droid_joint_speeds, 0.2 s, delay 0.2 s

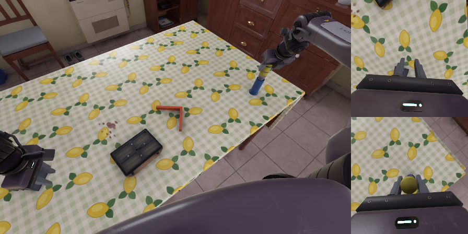R joints 87 66 -102 48 -54 6 97, 582 -648 158, 39 -15 -91, -35 -94 0, 37. L joints 106 67 -122 116 -71 -2 -147, 402 300 134, 0 -1 -100, -97 26 0, 26. Torso joints 740. Base. Head -20 55. Camera 124 -27 680, 54 -20 -82, -34 -94 0

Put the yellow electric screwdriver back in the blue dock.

[0.00, -0.01, 0.00, -0.01, 0.00, 0.01, 0.00, 1.00, 0.00, -0.01, 0.00, 0.00, 0.00, 0.00, 0.00, 0.77, -0.001, 0.000, 0.000, 0.00, 0.00, 0.00]
